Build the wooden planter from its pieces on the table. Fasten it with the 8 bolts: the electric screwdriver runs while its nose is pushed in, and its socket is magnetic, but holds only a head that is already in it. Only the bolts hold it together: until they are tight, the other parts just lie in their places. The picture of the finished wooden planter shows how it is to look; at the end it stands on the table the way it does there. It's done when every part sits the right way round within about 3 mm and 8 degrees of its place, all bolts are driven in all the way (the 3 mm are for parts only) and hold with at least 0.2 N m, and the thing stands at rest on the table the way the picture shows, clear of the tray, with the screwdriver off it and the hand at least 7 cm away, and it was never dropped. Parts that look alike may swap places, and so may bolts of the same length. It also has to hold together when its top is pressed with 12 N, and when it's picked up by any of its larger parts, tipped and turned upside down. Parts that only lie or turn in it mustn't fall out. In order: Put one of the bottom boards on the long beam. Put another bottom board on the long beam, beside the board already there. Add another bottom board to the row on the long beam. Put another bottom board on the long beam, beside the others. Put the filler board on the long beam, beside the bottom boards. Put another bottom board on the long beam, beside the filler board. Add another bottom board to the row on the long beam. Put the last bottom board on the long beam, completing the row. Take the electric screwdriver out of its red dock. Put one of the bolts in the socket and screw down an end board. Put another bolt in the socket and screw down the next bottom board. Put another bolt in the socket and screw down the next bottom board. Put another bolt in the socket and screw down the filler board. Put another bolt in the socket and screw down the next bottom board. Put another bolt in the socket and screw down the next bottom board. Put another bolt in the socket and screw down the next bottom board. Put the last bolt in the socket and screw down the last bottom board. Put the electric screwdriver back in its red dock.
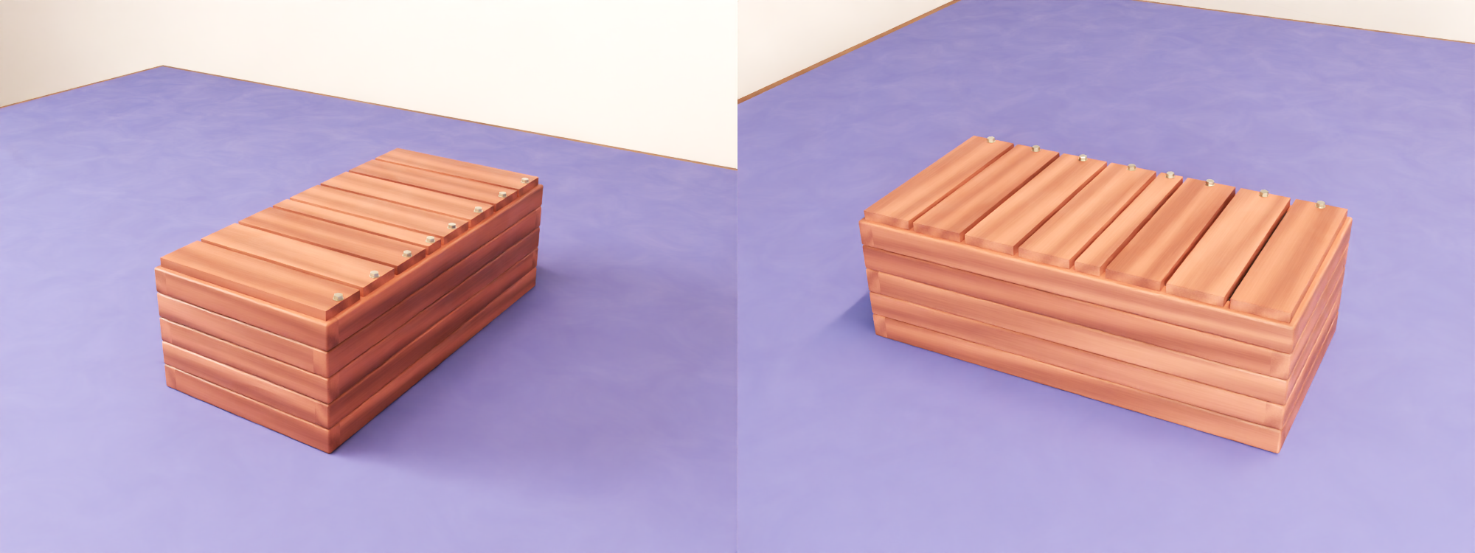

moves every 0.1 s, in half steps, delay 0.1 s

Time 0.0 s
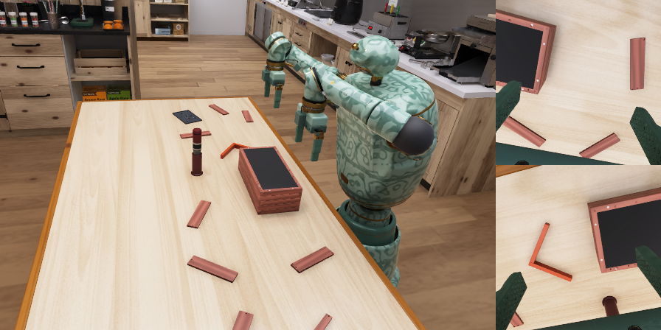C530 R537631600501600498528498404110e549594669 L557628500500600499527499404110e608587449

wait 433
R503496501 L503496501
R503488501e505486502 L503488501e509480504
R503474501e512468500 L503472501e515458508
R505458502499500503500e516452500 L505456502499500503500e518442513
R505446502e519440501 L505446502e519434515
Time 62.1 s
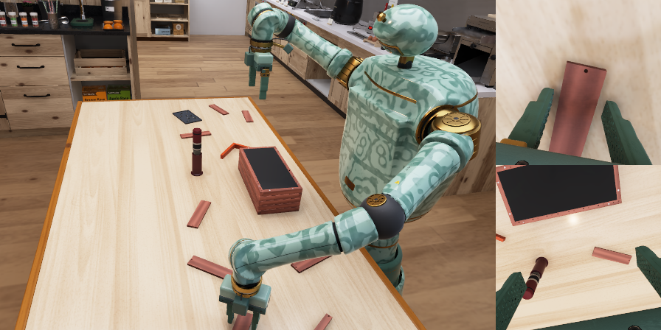C530 R519600539500600498527498404110e541558606 L515699399502600500596498471049e581612402

hold
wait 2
L500500500
L500500500500500500497
hold
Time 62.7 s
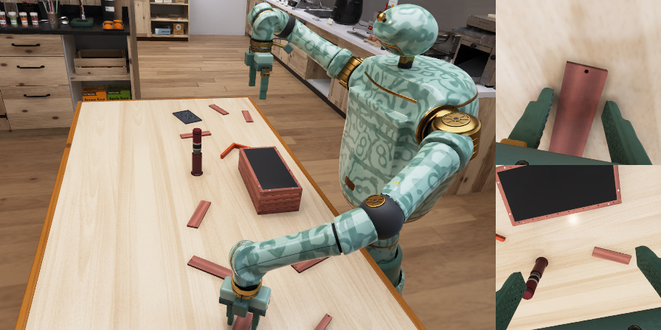C530 R519600539500600498527498404110e541558606 L514700399501600500596499471046e580613403

L501498502500500500497
hold
L500498500500500500497
hold
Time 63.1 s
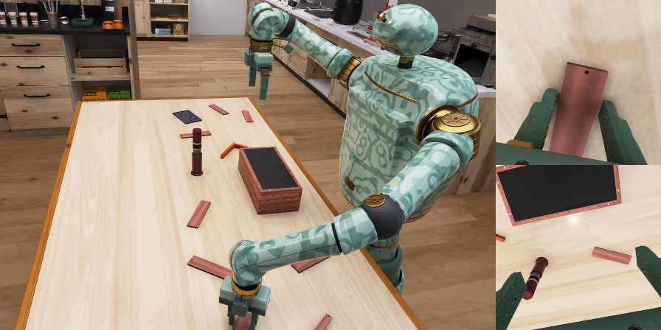C530 R519600539500600498527498404110e541558606 L514699399502600500596498471040e580613403

L500500500500500500497
hold
L503500501500500500497
hold
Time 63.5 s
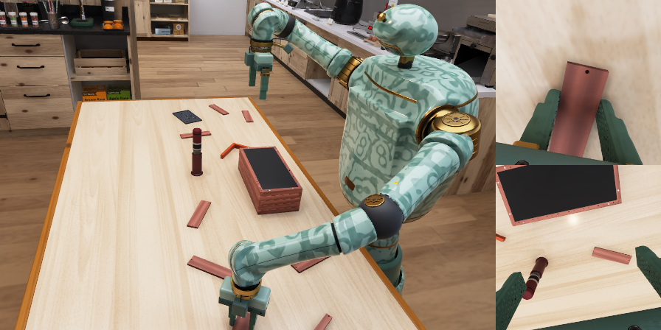C530 R519600539500600498527498404110e541558606 L514700399502600500596498471037e580613403

hold
L500498500
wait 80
L500488500
L500472500
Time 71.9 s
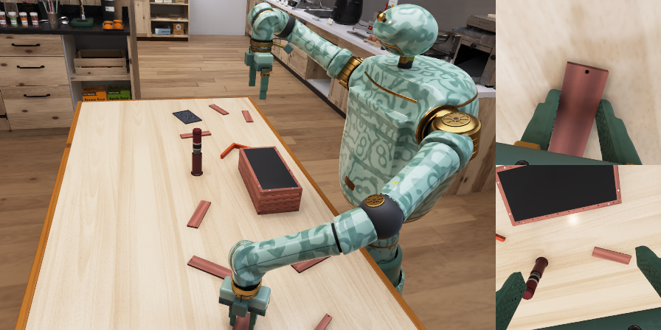C530 R519600539500600498527498404110e541558606 L514699399502600500596498471037e580613403

L500456500
L502444499
L501448502
L503460501
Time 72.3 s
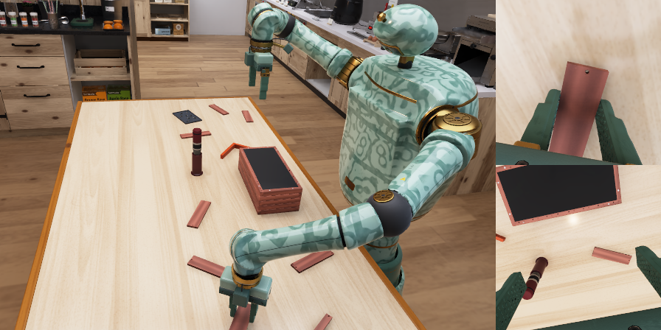C530 R519600539500600498527498404110e541558606 L514690399501600500596499471037e582608399

L502474499500500500500
hold
hold
L501500502
